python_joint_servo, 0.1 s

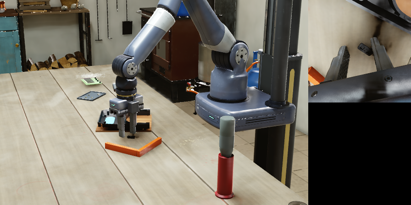R joints -16 47 85 0 48 -97, 518 136 22, 0 1 -100, -92 -39 0, 38. Torso joints 430. Base. Camera 966 1583 604, -34 -89 -30, -94 35 -1
arm.servo_j([-0.285, 0.827, 1.478, 0.008, 0.836, -1.693])
arm.gripper.move(0.038)
torso.move(0.430)
base.move(0.000, 0.000, 0.000)

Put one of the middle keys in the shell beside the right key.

arm.servo_j([-0.286, 0.824, 1.485, 0.019, 0.831, -1.420])
